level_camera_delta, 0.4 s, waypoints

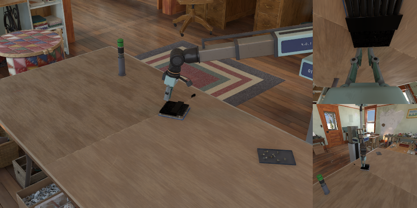R 49 974 1745, -19 98 8, -38 0 -93, 16. Base. Camera 1040, 0 50 86, 100 1 0

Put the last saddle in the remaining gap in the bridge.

R499501501499500498500 B500423500
